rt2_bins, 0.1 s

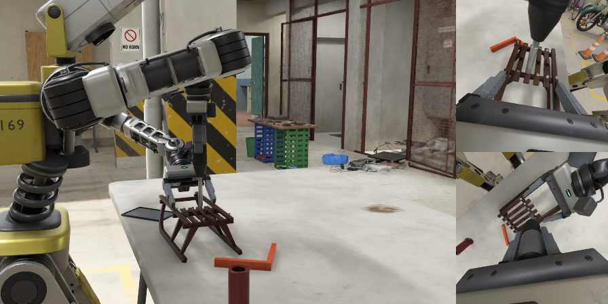R 357 72 256, 1 0 -100, 35 94 0, 37. L 347 104 107, 3 -85 -52, -100 -3 0, 103. Base. Camera 22 -1134 447, 32 93 -16, 95 -32 0

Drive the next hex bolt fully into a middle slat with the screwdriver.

0 128 128 127 128 128 128 192 128 128 128 128 128 128 16 128 128 128
